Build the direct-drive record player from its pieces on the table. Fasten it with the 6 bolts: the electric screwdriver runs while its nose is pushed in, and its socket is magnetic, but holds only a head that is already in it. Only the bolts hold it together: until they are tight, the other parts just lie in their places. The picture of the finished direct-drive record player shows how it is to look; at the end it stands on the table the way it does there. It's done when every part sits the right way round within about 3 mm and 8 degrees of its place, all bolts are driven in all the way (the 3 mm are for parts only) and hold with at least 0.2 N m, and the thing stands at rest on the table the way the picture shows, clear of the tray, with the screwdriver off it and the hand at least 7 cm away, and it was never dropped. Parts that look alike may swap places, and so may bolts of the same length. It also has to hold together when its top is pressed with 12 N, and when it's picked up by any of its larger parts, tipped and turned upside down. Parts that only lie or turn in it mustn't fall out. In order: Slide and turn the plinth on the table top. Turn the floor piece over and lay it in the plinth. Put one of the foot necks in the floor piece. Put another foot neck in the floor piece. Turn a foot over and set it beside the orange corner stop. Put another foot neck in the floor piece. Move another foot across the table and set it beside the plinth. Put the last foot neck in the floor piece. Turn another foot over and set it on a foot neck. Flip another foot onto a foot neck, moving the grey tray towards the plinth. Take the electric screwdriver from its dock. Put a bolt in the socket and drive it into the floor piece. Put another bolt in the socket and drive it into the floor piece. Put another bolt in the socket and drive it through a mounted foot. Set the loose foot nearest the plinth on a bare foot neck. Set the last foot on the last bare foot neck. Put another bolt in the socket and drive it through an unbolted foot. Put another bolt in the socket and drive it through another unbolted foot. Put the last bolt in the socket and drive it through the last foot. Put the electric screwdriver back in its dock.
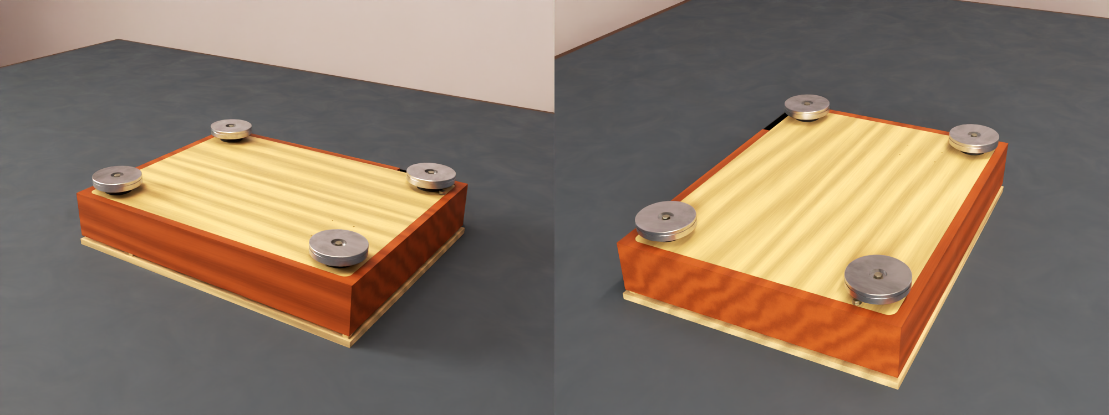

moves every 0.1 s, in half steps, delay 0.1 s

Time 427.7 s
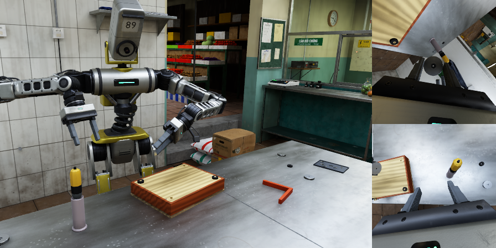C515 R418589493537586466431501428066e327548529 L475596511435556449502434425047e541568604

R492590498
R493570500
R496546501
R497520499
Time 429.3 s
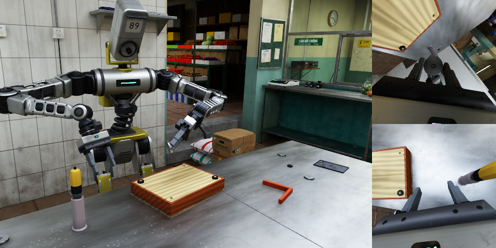C515 R440608494543587474446501416066e348553513 L496596523447556437516433427047e545566630

R483500497500504500500 L486500490500504500500 B500500520
R456500491502510499500 L467500472500510500500
R447500490500512500500 L459500467500512500500
R461500492499508498500 L468500478500510500500
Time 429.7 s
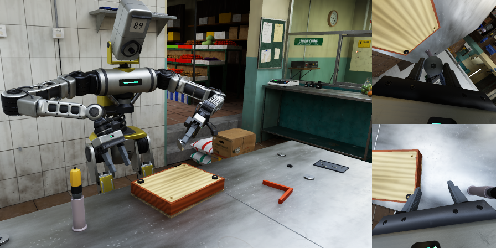C515 R442609495543587475448501415066e346552513 L497596524448556436518434427047e543567628

R482500498500504500500 L486500490
L498500497
R500500500
R499500498 L499500498
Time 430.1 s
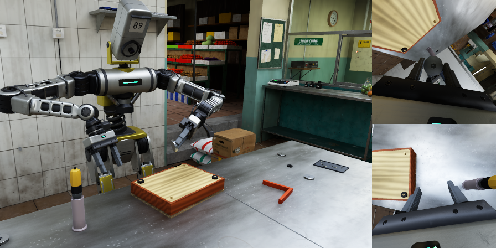C515 R439609494542587473445501416066e344552514 L494596522446556438515434427047e542568626

hold
hold
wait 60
R499492498
R494468494
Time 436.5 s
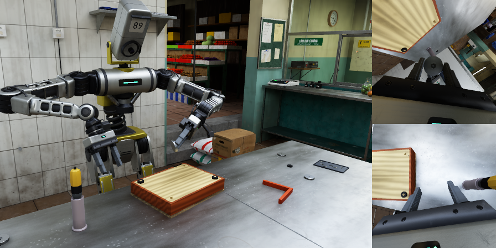C515 R438608494542587473445501416066e344551514 L494596522446556438515434427047e542568626

R489442488
R485420481
R478416471500502500503
R465430451500512500500
